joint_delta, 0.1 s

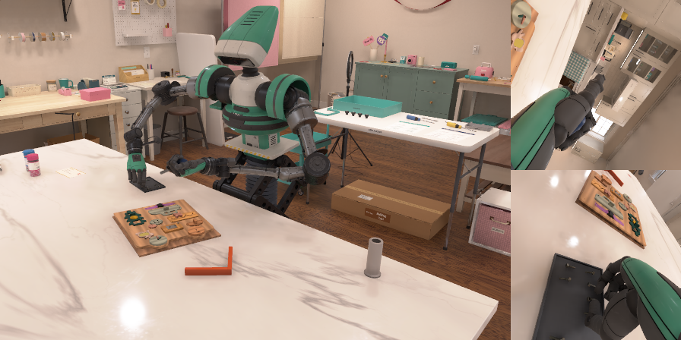R joints 47 79 -66 109 102 -38 -49, 422 -266 7, 1 2 -100, 48 88 3, 3, tips 18 34 106, 19 60 108, 7 44 74, -10 40 66, -21 39 59. L joints 28 45 -49 117 113 40 79, 552 109 271, 54 -40 74, -83 -14 54, 0, tips 66 -95 79, 22 -38 75, 5 -37 74, -11 -31 69, -28 -40 73. Torso joints 229. Base. Camera 1405 1267 713, -70 -63 -34, -68 74 2

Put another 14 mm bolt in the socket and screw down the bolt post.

R496497498496499505496499t500500500i500499500m500500500r500500500l500500500 L500500500502505500497500t499500500i500499495m500498493r500498494l500499498
